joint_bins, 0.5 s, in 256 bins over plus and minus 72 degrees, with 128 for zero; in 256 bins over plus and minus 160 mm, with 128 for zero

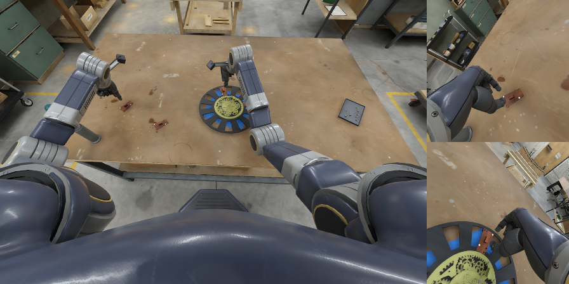R joints -10 54 -7 53 3 -68 4, 694 -55 832, 2 0 -100, 98 20 2, 14, tips 15 27 124, 15 67 125, 6 44 74, -10 40 66, -22 39 59. L joints 56 67 -74 71 31 -80 67, 590 460 838, 2 -3 -100, -57 -82 1, 8, tips 15 -30 124, 16 -63 125, 6 -43 74, -10 -40 66, -22 -39 60. Torso joints 510. Base. Head 0 64. Camera 97 2 1350, 44 0 -90, 0 -100 0

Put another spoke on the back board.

128 128 128 128 128 128 128 36 128 128 128 128 128 128 128 128 128 128 128 128 128 128 128 126 126 126 124 125 130 129 21 128 128 128 128 128 128 128 128 128 128 128 128 128 128 128 128 128 128 128 128 128
